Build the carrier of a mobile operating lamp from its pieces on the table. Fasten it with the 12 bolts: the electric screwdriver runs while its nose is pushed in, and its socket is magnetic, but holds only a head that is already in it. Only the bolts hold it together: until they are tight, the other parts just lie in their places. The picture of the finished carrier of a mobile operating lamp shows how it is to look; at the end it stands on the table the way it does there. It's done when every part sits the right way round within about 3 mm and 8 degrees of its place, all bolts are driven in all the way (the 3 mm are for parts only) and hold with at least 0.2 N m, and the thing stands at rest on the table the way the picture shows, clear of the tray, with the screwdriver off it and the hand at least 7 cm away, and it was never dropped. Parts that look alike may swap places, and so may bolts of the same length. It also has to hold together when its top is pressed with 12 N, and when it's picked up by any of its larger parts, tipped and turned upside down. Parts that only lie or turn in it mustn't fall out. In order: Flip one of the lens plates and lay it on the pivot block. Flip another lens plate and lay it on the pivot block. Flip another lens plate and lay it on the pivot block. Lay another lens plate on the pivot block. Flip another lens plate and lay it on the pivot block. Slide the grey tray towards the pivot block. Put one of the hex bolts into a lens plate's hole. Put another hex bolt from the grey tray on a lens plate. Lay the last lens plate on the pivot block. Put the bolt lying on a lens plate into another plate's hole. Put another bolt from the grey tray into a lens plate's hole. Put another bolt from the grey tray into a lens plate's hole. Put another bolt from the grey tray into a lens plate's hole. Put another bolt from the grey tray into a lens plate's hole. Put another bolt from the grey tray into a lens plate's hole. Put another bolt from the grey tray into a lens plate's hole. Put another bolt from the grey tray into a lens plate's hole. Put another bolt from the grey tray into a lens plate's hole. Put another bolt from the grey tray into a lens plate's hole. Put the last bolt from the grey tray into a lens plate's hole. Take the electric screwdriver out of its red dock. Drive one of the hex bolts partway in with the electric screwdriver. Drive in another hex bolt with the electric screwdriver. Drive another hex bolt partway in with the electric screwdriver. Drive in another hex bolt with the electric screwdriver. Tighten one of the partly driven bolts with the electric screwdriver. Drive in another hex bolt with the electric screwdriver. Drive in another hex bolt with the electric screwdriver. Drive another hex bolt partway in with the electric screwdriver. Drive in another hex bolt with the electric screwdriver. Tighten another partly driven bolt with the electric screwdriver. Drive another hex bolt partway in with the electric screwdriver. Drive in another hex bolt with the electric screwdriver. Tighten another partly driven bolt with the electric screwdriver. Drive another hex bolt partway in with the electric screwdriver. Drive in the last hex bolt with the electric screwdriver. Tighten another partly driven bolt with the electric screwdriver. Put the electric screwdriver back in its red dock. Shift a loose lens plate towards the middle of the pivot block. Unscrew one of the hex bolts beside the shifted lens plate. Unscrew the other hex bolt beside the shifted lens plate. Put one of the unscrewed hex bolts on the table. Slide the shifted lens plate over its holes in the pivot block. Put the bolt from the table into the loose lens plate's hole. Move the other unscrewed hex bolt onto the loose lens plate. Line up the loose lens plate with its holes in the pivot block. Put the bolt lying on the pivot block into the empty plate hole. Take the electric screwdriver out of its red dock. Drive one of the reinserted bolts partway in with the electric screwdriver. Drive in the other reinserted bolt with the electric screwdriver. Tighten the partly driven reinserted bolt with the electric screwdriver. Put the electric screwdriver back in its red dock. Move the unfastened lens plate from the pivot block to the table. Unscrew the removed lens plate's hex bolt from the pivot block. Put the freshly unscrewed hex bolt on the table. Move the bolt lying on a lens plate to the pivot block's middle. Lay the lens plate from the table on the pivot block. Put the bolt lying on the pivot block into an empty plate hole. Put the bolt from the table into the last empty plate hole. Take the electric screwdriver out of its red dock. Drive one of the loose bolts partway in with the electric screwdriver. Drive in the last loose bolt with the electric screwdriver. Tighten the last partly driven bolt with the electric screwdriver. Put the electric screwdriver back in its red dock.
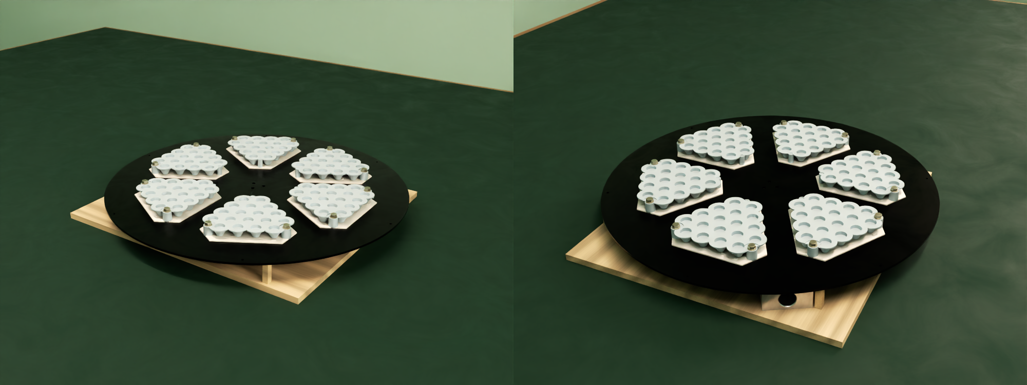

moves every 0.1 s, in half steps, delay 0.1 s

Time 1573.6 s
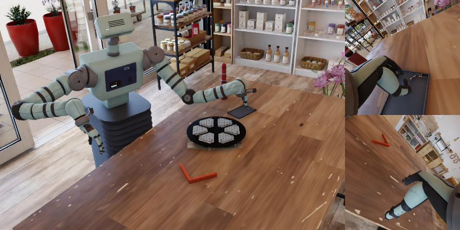C529 R400717579502600499569498428081t513489603i518587605m503589605e311683613 L593747711525597494491496401007t514475589i515447590m506463561e509724704

hold
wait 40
Lt500499500i500501500
L500500500500498500500t501495500i501505500
L501502501
